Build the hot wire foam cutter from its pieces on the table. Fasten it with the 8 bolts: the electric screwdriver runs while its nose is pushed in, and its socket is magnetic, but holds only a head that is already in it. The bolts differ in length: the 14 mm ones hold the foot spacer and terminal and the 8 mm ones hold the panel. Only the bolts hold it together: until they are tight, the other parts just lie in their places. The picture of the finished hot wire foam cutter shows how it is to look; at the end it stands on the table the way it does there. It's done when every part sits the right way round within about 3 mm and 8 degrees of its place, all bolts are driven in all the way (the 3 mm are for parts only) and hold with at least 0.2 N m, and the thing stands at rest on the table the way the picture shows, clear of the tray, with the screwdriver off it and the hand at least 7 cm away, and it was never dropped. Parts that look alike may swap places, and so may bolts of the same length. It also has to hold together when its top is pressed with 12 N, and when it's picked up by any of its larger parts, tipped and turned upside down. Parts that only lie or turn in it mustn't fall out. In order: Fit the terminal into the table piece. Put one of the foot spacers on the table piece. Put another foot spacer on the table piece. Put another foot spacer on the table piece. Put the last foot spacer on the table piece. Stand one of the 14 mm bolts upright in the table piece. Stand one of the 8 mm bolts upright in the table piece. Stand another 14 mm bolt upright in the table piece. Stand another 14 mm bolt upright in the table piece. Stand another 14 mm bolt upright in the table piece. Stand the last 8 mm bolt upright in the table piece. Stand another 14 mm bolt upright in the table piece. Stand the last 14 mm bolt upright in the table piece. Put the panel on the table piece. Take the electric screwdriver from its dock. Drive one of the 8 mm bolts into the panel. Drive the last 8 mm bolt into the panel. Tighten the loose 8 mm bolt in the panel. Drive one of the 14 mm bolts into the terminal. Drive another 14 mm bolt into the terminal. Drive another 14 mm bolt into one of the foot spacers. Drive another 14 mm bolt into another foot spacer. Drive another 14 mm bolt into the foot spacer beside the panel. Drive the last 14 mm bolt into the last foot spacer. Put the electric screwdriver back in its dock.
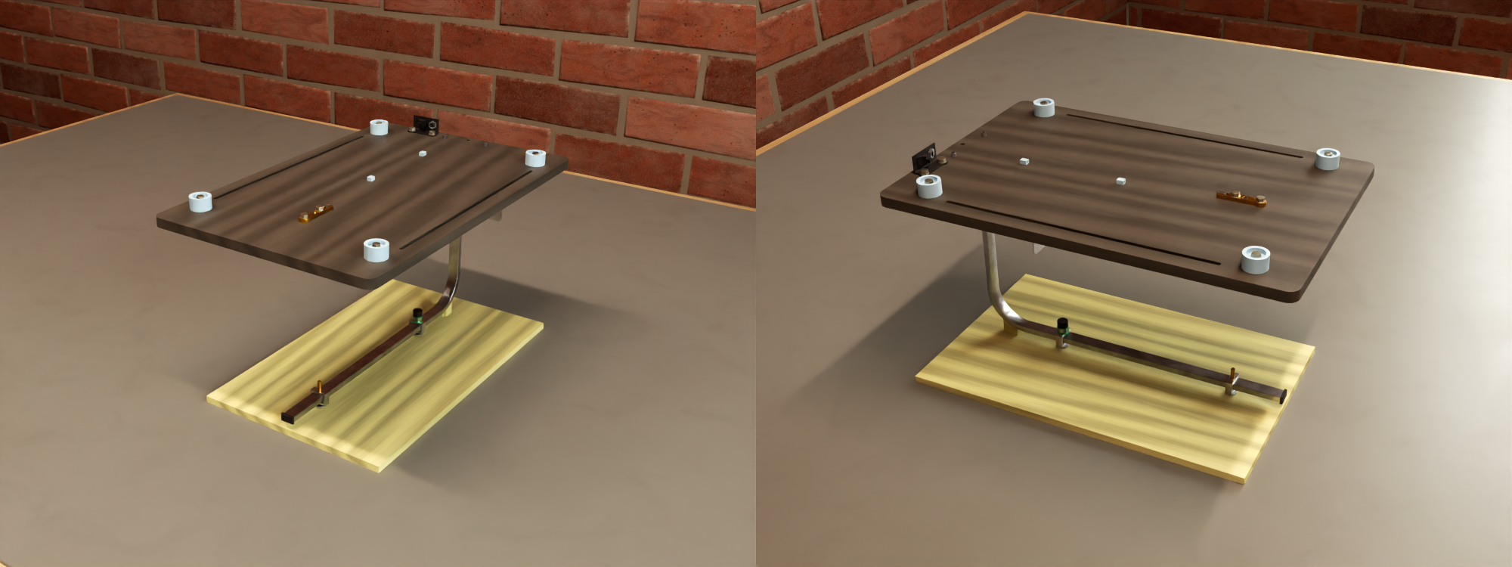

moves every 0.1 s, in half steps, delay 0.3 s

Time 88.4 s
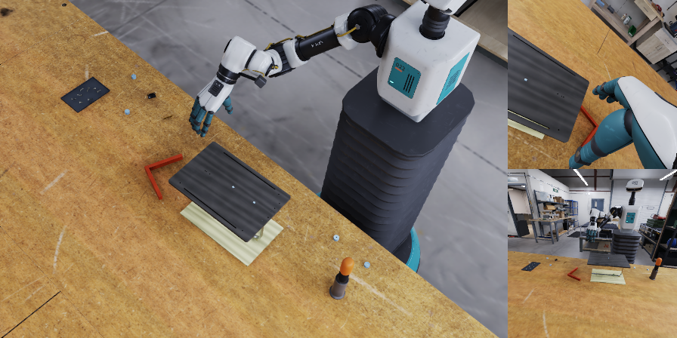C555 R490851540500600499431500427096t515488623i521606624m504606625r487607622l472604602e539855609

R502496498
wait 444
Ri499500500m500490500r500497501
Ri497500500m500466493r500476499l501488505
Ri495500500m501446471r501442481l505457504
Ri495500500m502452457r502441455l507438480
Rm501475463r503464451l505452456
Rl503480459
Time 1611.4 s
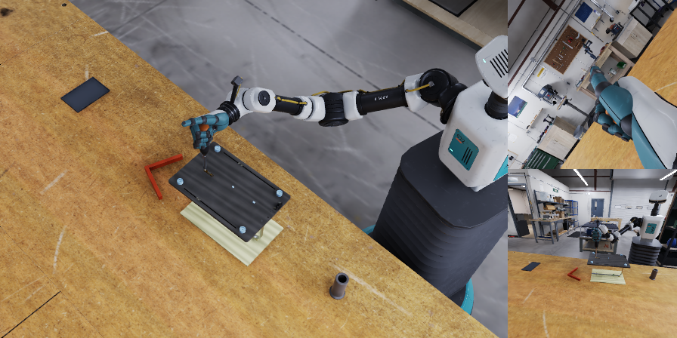C555 R483833504502492400400497498000t555600578i522531565m505528563r489530566l472538571e582868569

hold
hold
hold
hold
hold
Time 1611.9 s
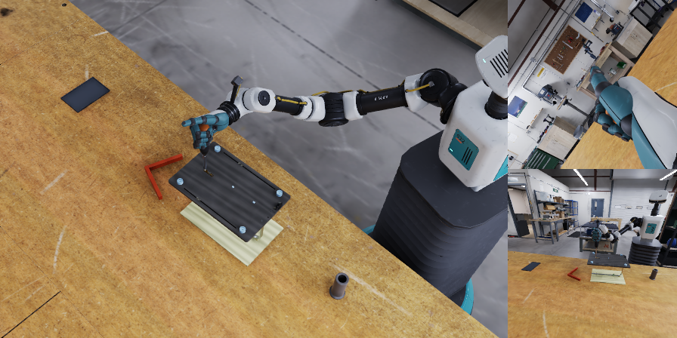C555 R483833504502492400400497498000t555600578i522531565m505528563r489530566l472538571e581868569

hold
hold
hold
hold
hold
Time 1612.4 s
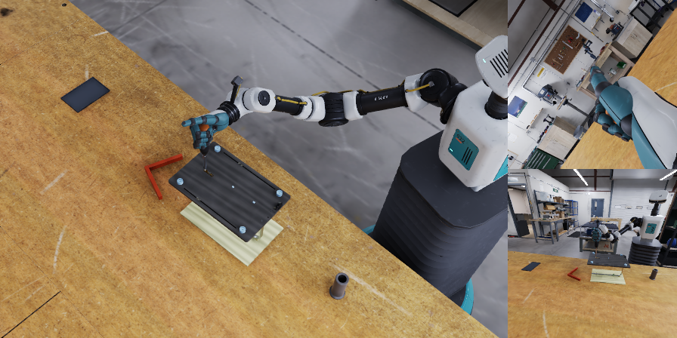C555 R483833504502492400400497498000t555600578i522531565m505528563r489530566l472538571e582868569

hold
hold
hold
hold
hold
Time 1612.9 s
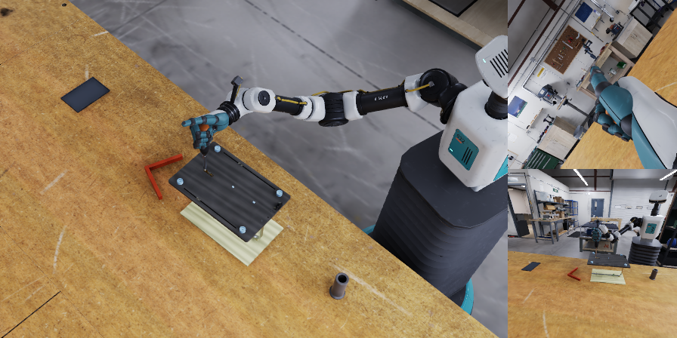C555 R483833504502492400400497498000t555600578i522531565m505528563r489530566l472538571e582868569

hold
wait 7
R506494499
hold
R506496499
R504498500
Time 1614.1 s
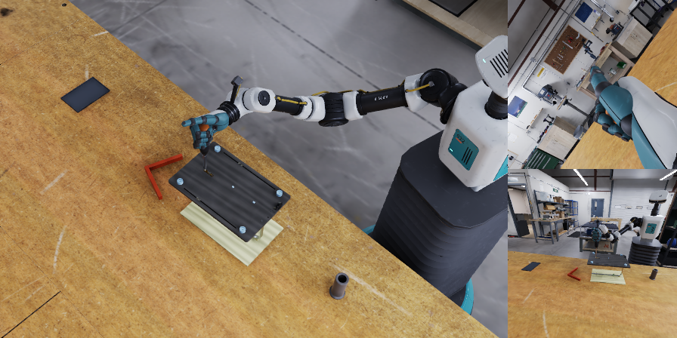C555 R483833504502492400400497498000t555600578i522531565m505528563r489530566l472538571e582868569

R504498500
hold
R504496500
R504498500
hold
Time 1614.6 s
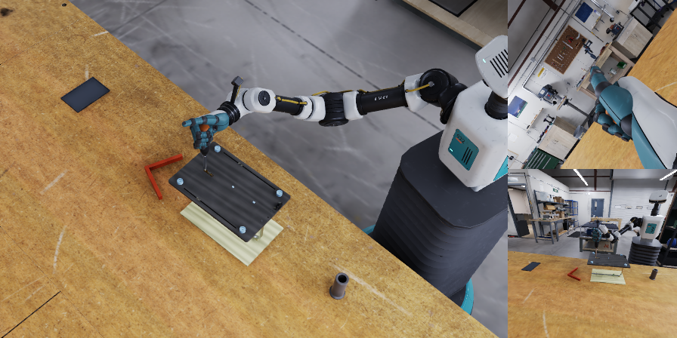C555 R483834504502492400400496498000t555600578i522531565m505528563r489530566l472538571e582868570

R506498499
hold
R504498498
hold
R504498498
hold
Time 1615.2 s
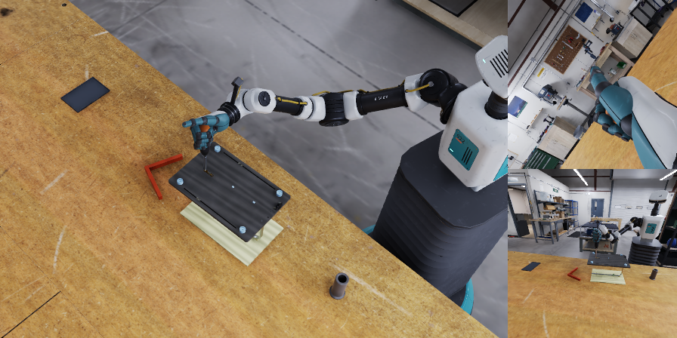C555 R484834504502492400400496498000t555600578i522531565m505528563r489530566l472538571e582868570

R504498500
hold
hold
R504496500
hold
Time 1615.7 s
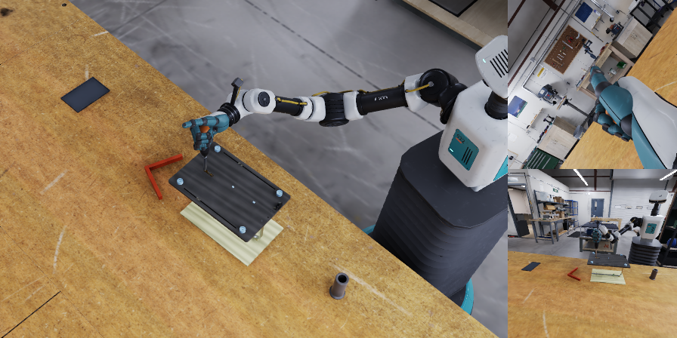C555 R483835504502492400400496498000t555600578i522531565m505528563r489530566l472538571e582868570

hold
hold
hold
hold
hold
hold
hold
R504494500
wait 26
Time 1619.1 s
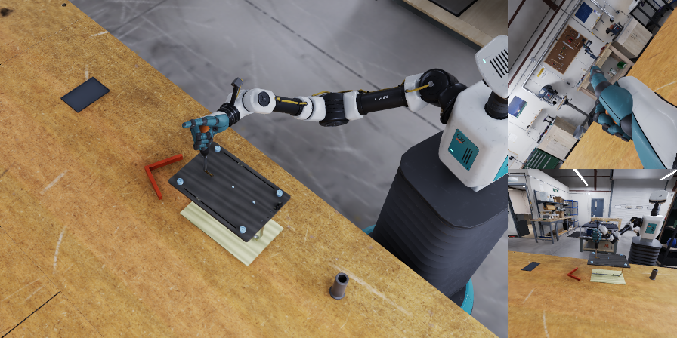C555 R483835504502492400400496498000t555600578i522531565m505528563r489530566l472538571e582868570

R504496498
R504498496
hold
R506498497
hold
R504498502
hold
R502496502
R502496500
R500496498
R502496496
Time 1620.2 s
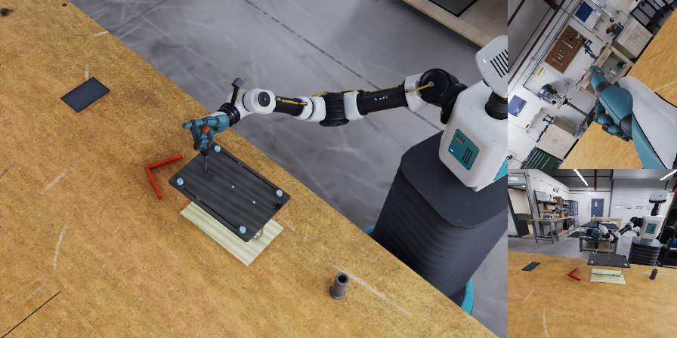C555 R484835504502492400400496498000t555600578i522531565m505528563r489530566l472538571e582868570

hold
R508494497
R508494499
hold
R506494501
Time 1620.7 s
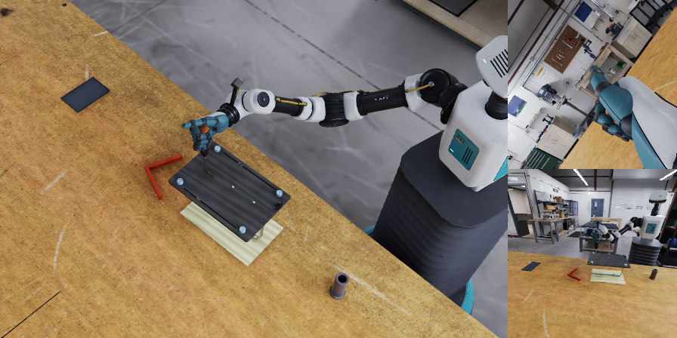C555 R483835504502492400400497498000t555600578i522531565m505529563r489530566l472538571e582868569

R504494502
R502494502
R500494500
R500496498
hold
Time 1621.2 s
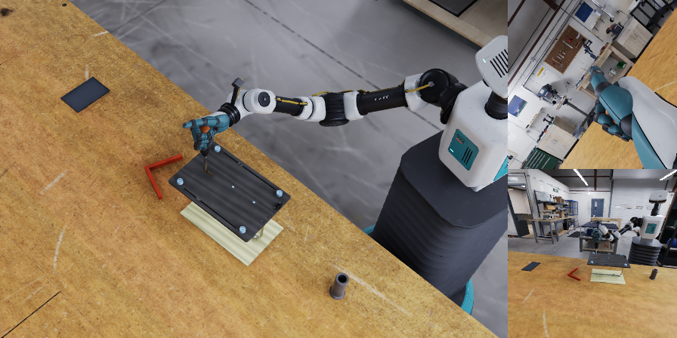C555 R484835504502492400400496498000t555600578i522531565m505528563r489530566l472538571e582868570

hold
hold
hold
hold
hold
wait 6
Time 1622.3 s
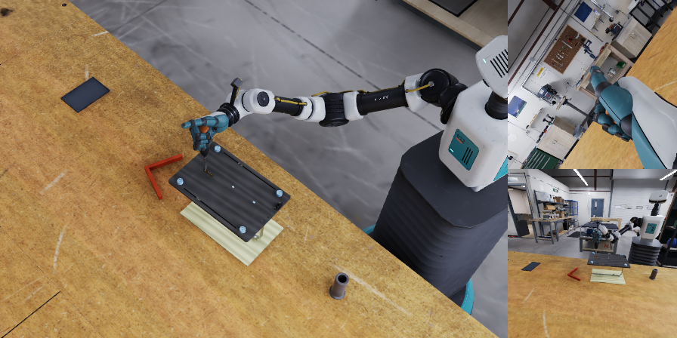C555 R483835504502492400400497498000t555600578i522531565m505529563r489530566l472538571e582868569

hold
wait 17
R506498497
R506500497
R506502497
R506504497
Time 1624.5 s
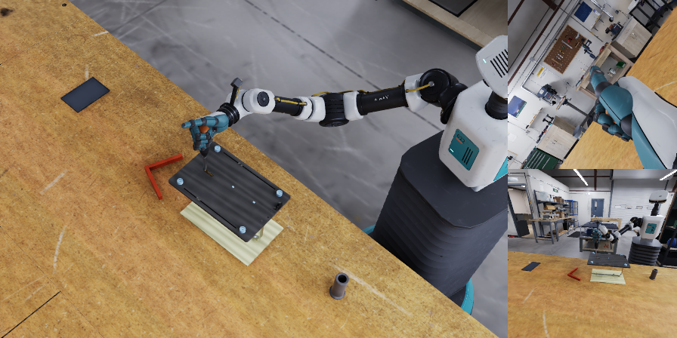C555 R483835504502492400400497499000t555600578i522531565m505529563r489530566l472538571e582868569

hold
R504504498
hold
hold
R502504498
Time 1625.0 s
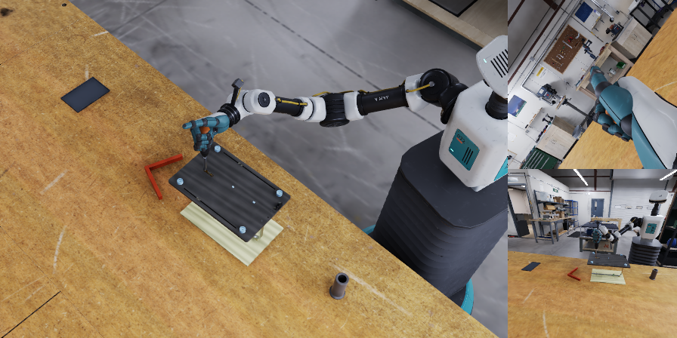C555 R484836503502493400400496498000t555600578i522531565m505529563r489530566l472538571e582868569

hold
hold
hold
hold
R504504498
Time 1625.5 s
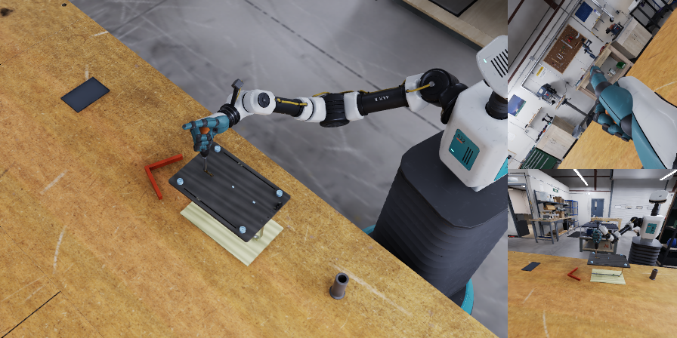C555 R483836503502493400400496498000t555600578i522531565m505529563r489530566l472538571e582868569

hold
hold
hold
R502504500
hold
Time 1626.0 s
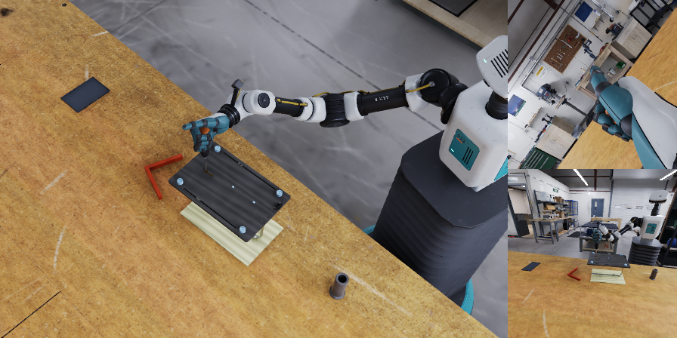C555 R484836503502493400400496498000t555600578i522531565m505528563r489530566l472538571e582869569

hold
R504504498
hold
hold
hold
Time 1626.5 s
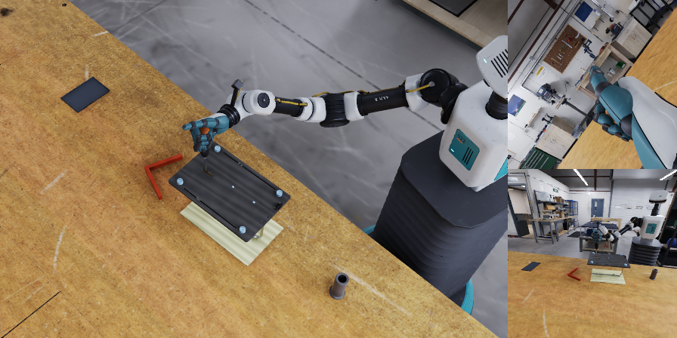C555 R483836503502493400400496498000t555600578i522531565m505528563r489530566l472538571e582869569

hold
hold
hold
hold
R504504500
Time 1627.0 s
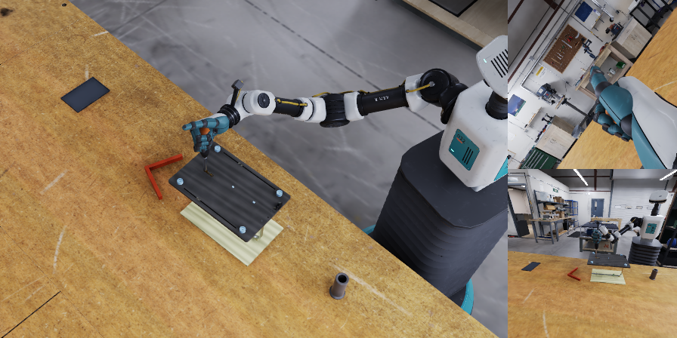C555 R484837503502493400400496498000t555600578i522531565m505528563r489530566l472538571e582869569

hold
hold
R502504498
hold
hold
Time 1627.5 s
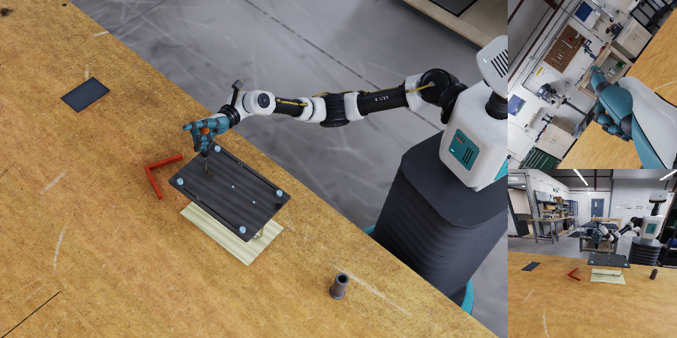C555 R484837503502493400400496498000t555600578i522531565m505528563r489530566l472538571e582869569

hold
R504504500
hold
hold
hold
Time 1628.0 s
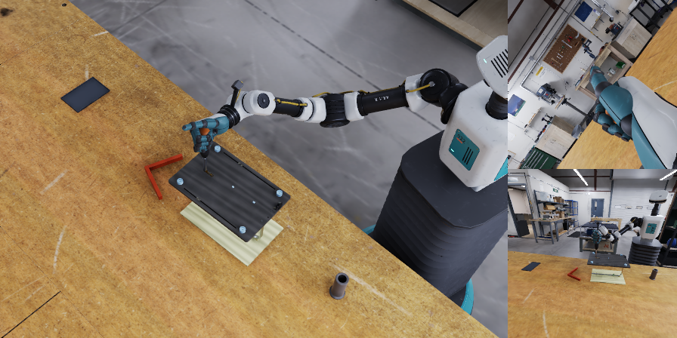C555 R483837503502493400400496499000t555600578i522531565m505528563r489530566l472538571e582869569

R504504498
hold
hold
hold
R502504498
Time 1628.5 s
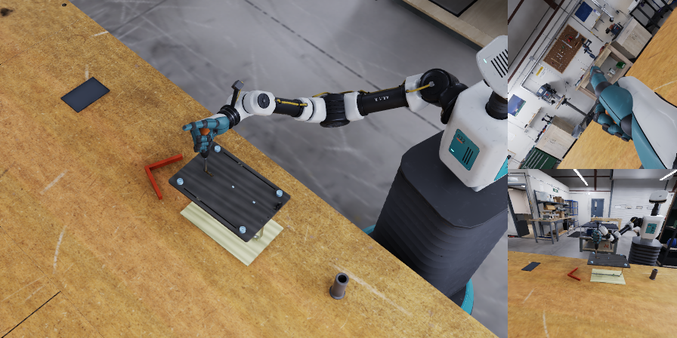C555 R484837503502493400400496499000t555600578i522531565m505528563r489530566l472538571e582869569

hold
hold
R504504500
Rt503499500r500502495l500500498
Rt505498501
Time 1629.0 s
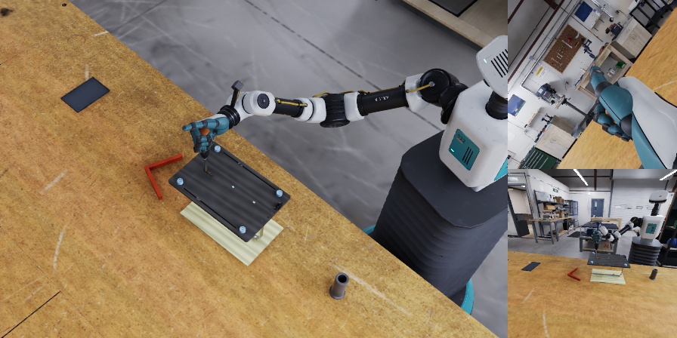C555 R483837503502493400400496498000t555600578i522531565m505528562r489530566l472538571e582869569

Rt508497502
Rt507497501
hold
Rt501499500
R504504498
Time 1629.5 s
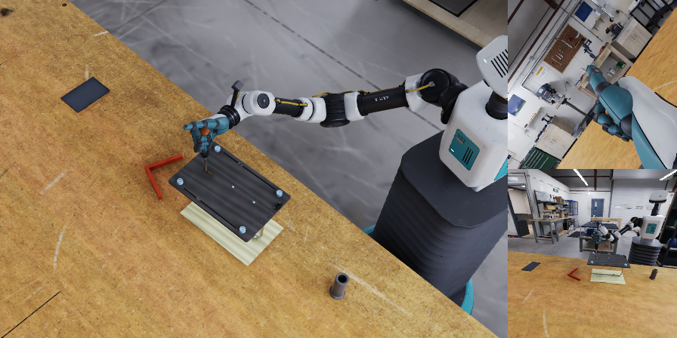C555 R484838503502493400400496498000t562597579i522531565m505528563r489530566l472538570e582869569

hold
hold
hold
hold
hold
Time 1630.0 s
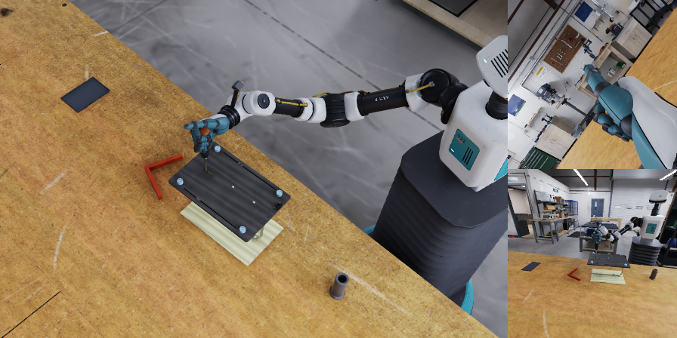C555 R484838503502493400400496499000t564596580i522531565m505528563r489530566l472538570e582869569

hold
hold
hold
hold
R502500500498498498500
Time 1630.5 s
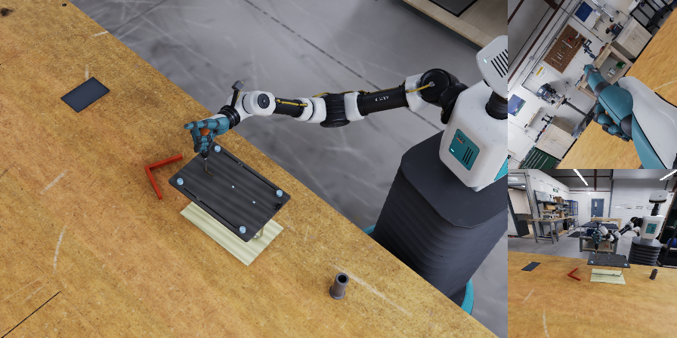C555 R484838503502493400400496498000t564596580i522531565m505528563r489530566l472538570e582869569

R504496500498496498500
R504492502498496498500
R504492504
R504494504498498500500
hold
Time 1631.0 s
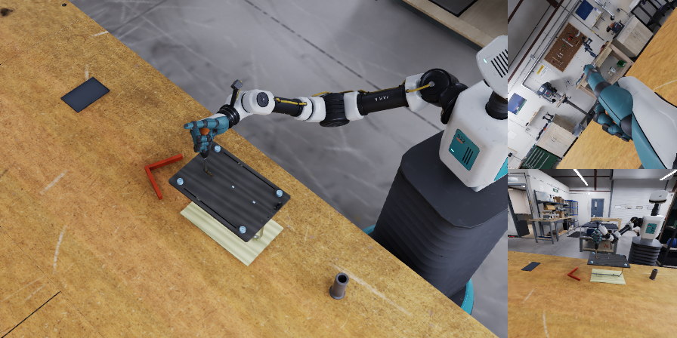C555 R484837503503493400400496497000t564596580i522531565m505528563r489530566l472538570e582868569

hold
hold
hold
hold
R504496498
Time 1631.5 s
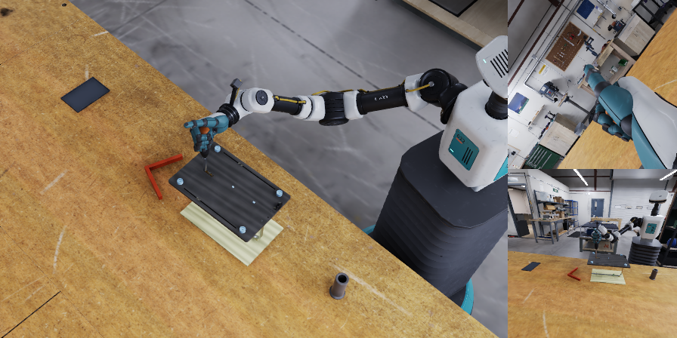C555 R484837504504492400400496496000t564596580i522531565m505528563r489530566l472538571e582868570

hold
R504494500
hold
R504492502
hold
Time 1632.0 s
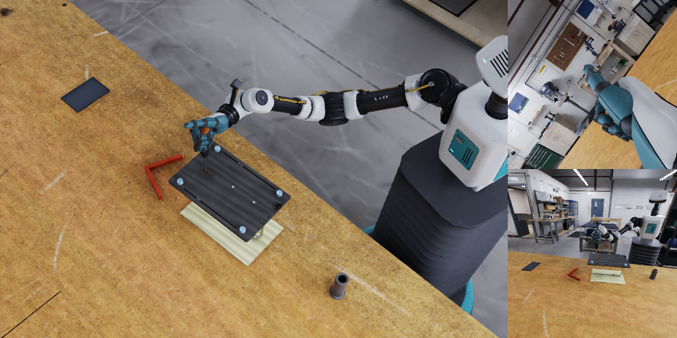C555 R484837504504492400400496496000t564596580i522531565m505528563r489530566l472538570e582868570

hold
R504490502
hold
R506488499
hold
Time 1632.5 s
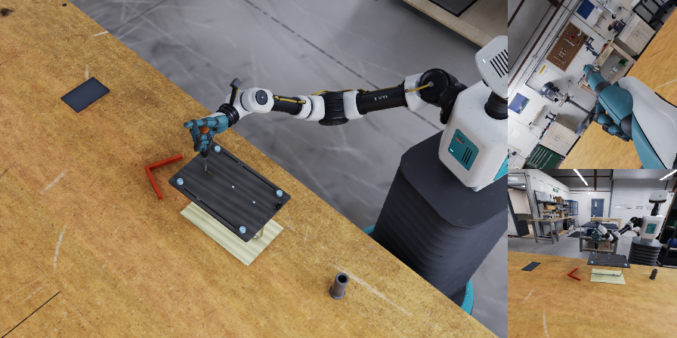C555 R484836504505492400400496496000t564596580i522531565m505528563r489530566l472538570e582868570

R506490497
hold
hold
hold
hold
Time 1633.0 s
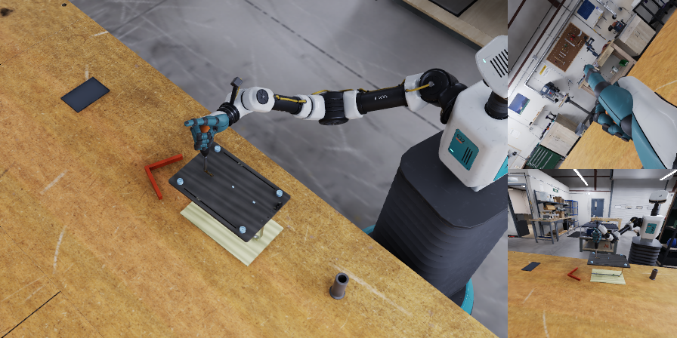C555 R484835504504491400400496496000t564596580i522531565m505528563r489530566l472538570e582868571

R504494500
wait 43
R504492500
R504486500
R504482500
R506478499
R521470504502498502500
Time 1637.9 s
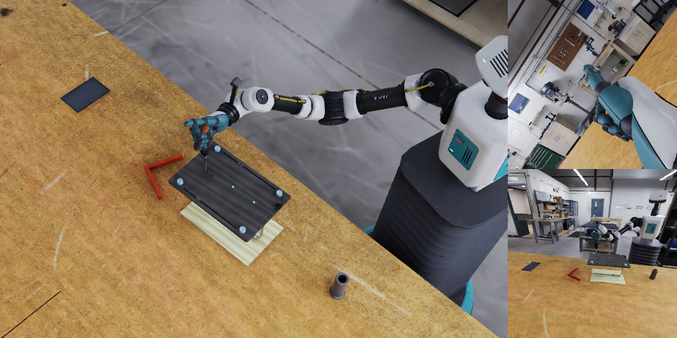C555 R484835504505492400400496496000t564596580i522531565m505528563r489530566l472538570e582867570

R541462510500494504500
R566466519500488504500
R585474525500482504500
R593490524502478502500
R593504520502476500500
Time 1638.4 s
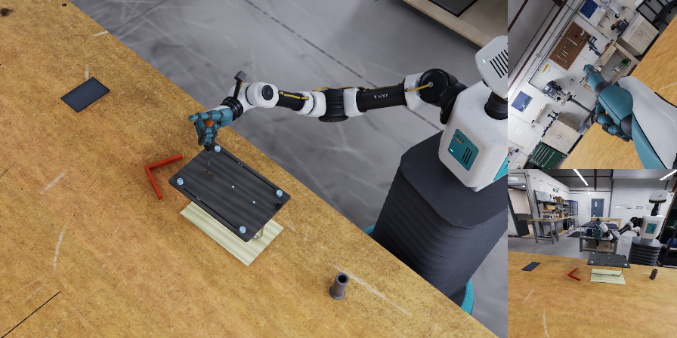C555 R489829505507491401400495493000t564596580i522531565m505528563r489530566l472538570e582867573

R576516514502480498500
R555520510504484498500
R537518506504490500500
R524516503502492500500
R514512503
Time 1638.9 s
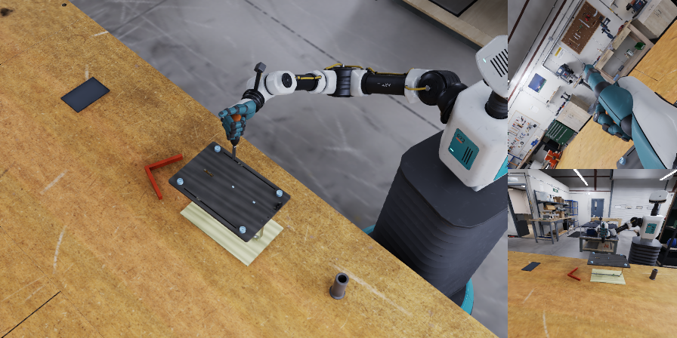C555 R509830511523492403403495477000t564596580i522531565m505528563r489530566l472538570e590864596

R508508501
R504502500
hold
hold
hold
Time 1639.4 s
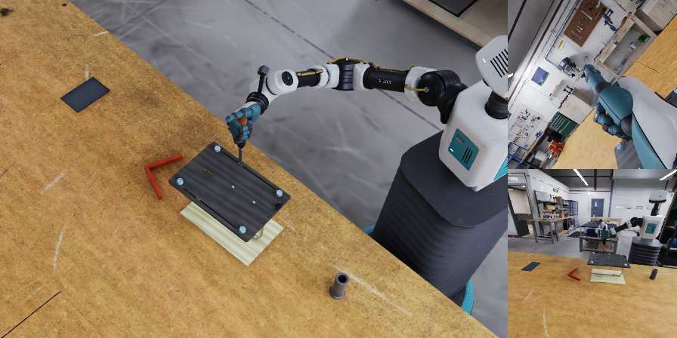C555 R514835512527492404404496473000t564596580i522531565m505528563r489530566l472538570e593861601

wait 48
R504496500
R502500500
R500502500
R500504498
R502504498
R504506498
R504506498
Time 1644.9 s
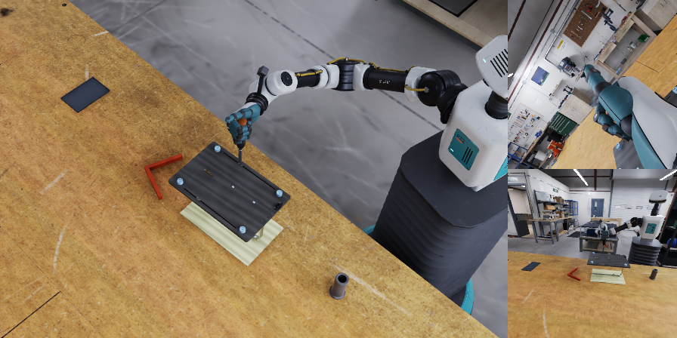C555 R513836512527492404404496473000t564596580i522531565m505528563r489530566l472538570e593862601

R504508498
R504506496
hold
hold
R502504498
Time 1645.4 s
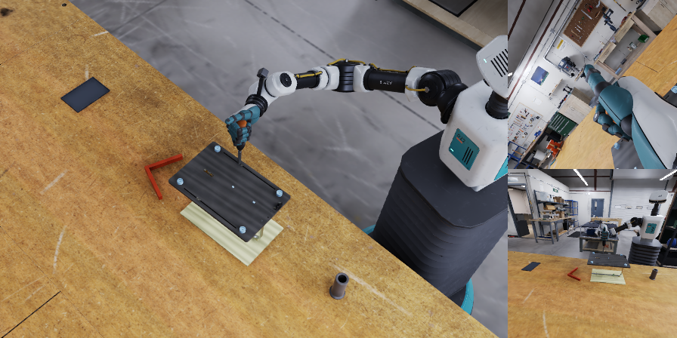C555 R513837512528493404404496473000t564596580i522531565m505528563r489530566l472538570e593863601

hold
hold
R502502498
hold
R502502498
